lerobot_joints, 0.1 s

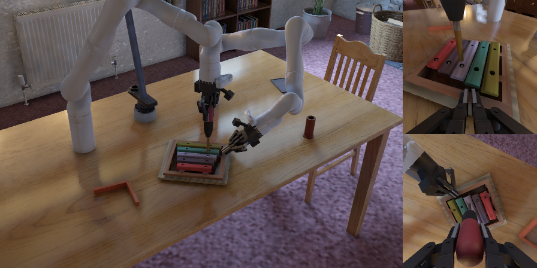R joints 47 32 10 77 -5 71 -15, 451 14 235, 1 0 -100, 38 -92 0, 35. L joints -23 69 -45 88 -7 54 117, 474 99 49, -36 -70 -61, -89 46 0, 5. Camera 1621 -916 1126, -66 51 -55, 60 80 2
{"right_j1.pos": 47.0, "right_j2.pos": 31.6, "right_j3.pos": 9.7, "right_j4.pos": 77.3, "right_j5.pos": -5.2, "right_j6.pos": 71.1, "right_j7.pos": -14.6, "right_grip.pos": 41, "left_j1.pos": -23.2, "left_j2.pos": 69.4, "left_j3.pos": -45.2, "left_j4.pos": 88.4, "left_j5.pos": -7.0, "left_j6.pos": 54.0, "left_j7.pos": 116.9, "left_grip.pos": 6}

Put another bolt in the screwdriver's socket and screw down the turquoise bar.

{"right_j1.pos": 47.0, "right_j2.pos": 31.5, "right_j3.pos": 9.7, "right_j4.pos": 76.8, "right_j5.pos": -5.1, "right_j6.pos": 71.7, "right_j7.pos": -14.6, "right_grip.pos": 0, "left_j1.pos": -23.1, "left_j2.pos": 69.6, "left_j3.pos": -45.0, "left_j4.pos": 88.5, "left_j5.pos": -6.9, "left_j6.pos": 53.6, "left_j7.pos": 116.9, "left_grip.pos": 9}
